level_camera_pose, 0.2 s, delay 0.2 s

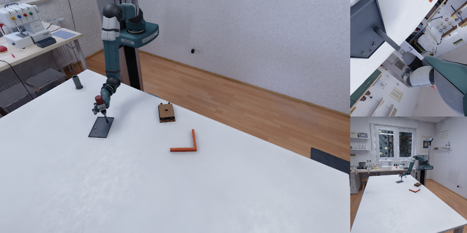R -412 642 671, -71 1 -70, 70 -6 -71, 0, tips 35 65 102, 21 40 65, 5 40 63. Base. Camera 780, 1 71 70, 100 -2 0
R397661418429501430570494429000t500500500i500500500m500500500 B500500500

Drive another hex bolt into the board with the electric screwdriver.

R400660424429501430570494429000t500501500i501509494m500504497
